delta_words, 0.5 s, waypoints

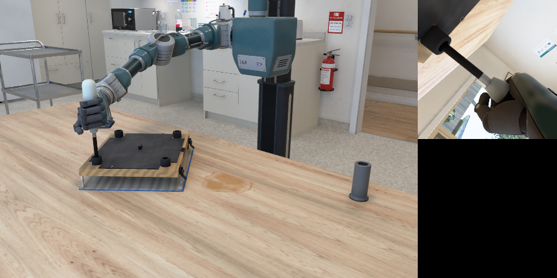R -354 287 960, -68 10 -73, 73 15 -66, 0, tips 35 64 102, 20 38 67, 5 37 67, -9 33 63, -22 32 59. Base. Camera 472, 0 32 95, 100 1 0

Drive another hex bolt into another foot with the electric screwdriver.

R left 2 down 4 tipaway 0t499500500i501508491m500508494r499509493l500508490 B500500500
